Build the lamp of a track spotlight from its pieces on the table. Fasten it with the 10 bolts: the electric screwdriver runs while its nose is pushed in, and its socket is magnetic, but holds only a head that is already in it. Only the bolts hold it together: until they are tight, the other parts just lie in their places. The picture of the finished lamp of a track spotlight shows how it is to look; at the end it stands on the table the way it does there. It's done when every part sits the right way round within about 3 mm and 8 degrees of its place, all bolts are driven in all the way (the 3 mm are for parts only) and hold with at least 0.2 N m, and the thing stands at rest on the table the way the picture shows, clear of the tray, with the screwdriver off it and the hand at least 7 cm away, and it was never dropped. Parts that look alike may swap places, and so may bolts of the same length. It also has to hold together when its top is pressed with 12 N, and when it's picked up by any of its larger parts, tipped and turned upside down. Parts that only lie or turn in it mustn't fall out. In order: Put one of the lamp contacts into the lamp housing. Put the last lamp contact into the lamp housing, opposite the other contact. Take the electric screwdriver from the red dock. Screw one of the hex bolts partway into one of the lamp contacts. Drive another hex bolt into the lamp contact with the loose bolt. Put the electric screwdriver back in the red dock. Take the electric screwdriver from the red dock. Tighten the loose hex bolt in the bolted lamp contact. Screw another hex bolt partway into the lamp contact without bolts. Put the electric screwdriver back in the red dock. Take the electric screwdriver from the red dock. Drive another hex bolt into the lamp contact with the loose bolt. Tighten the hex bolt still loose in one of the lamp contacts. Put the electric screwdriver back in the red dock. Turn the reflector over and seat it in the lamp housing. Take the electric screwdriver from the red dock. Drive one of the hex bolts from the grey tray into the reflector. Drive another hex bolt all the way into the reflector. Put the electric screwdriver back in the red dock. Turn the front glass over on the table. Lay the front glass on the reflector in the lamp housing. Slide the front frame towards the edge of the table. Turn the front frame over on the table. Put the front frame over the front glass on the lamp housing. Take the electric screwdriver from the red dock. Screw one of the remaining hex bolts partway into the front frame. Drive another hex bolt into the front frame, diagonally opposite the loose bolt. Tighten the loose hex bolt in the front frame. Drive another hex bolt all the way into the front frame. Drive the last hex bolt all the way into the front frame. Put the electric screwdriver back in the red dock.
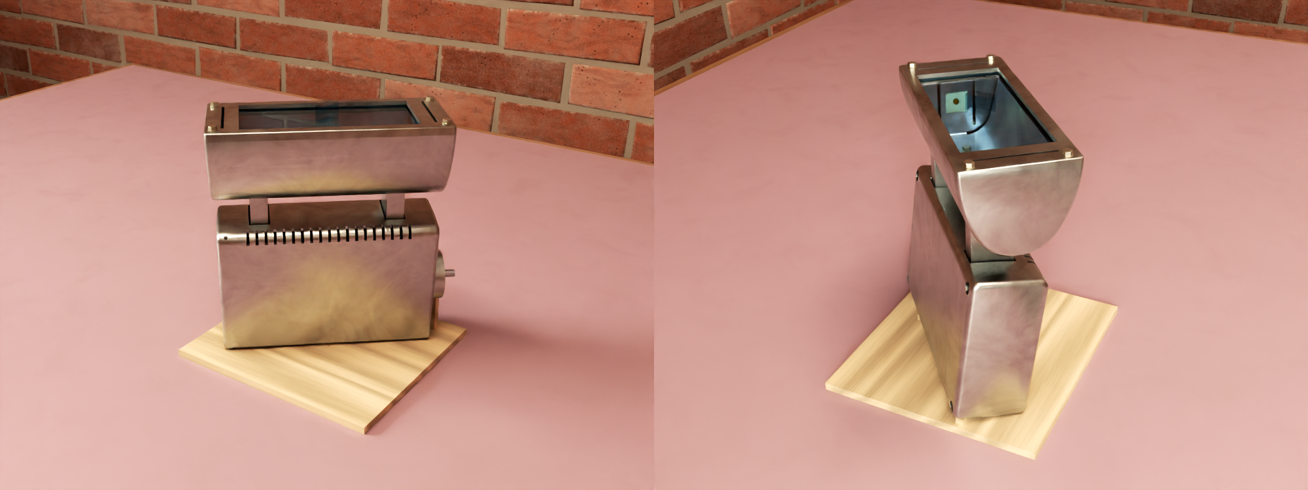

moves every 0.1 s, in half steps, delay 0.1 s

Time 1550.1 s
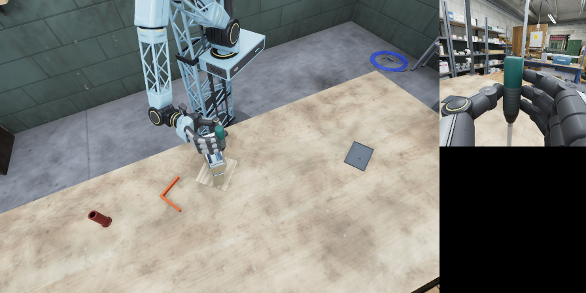C555 R483648365583495444444500417026t500474675i530523678m500523678r470523678e447548450

R500498500
hold
hold
Ri500487496
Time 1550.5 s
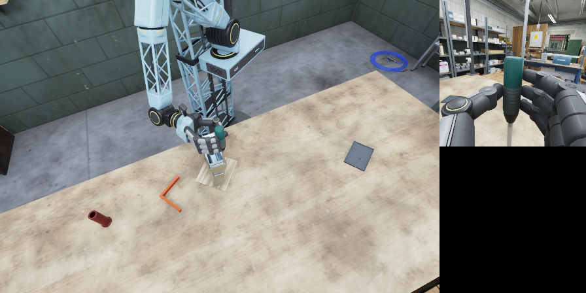C555 R483648365583495444444500417026t500474675i530523678m500523678r470523678e448548450

hold
hold
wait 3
R501500501
R500504503
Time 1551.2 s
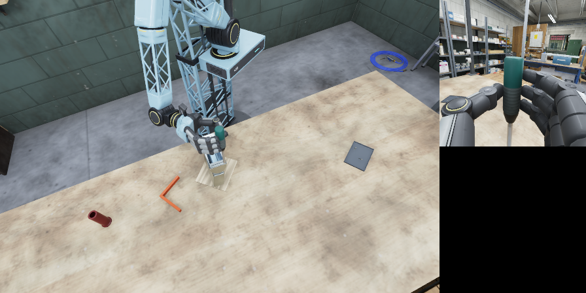C555 R483648365583495444444500417026t500474675i530523678m500523678r470523678e448548450

R499508501
R500510500
R500508500
hold
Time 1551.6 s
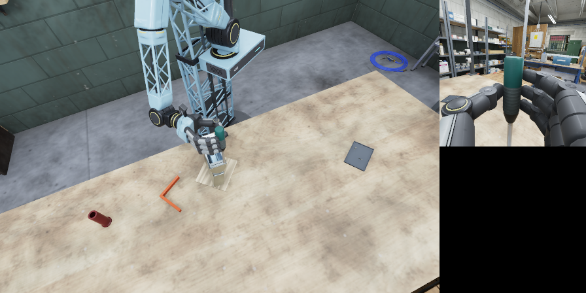C555 R483649365583495444444499417026t500474675i530523678m500523678r470523678e447548449

hold
R500504500
hold
hold
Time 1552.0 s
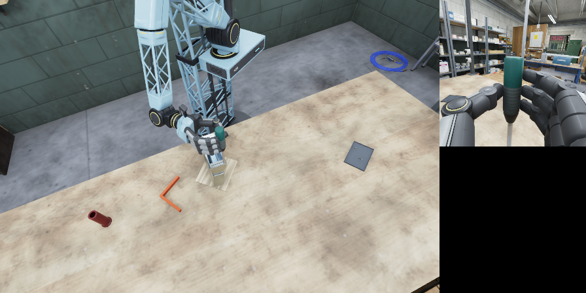C555 R483649365583495444444499417026t500474675i530523678m500523678r470523678e447549449

R500504500
R500506500
hold
hold
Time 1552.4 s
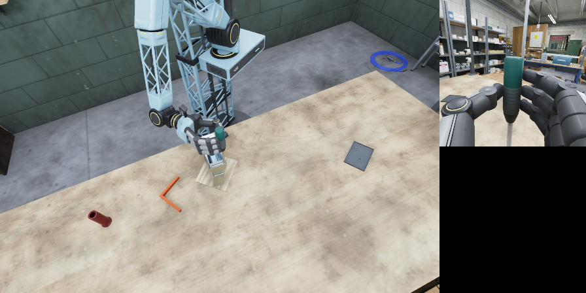C555 R483650365583495444444499417026t500474675i530523678m500523678r470522678e447549449

hold
hold
hold
hold
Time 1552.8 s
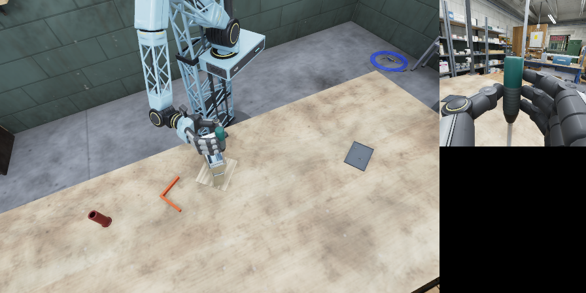C555 R483650365583495444444499417026t500474675i530523678m500523678r470522678e447549449

hold
R500506500
hold
R500504500
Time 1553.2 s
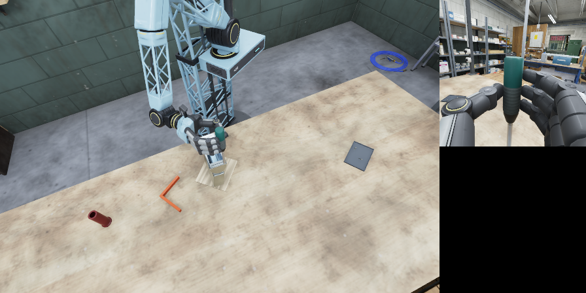C555 R483650365583495444444499417026t500474675i530523678m500523678r470522678e447549448

hold
hold
R500506500
hold
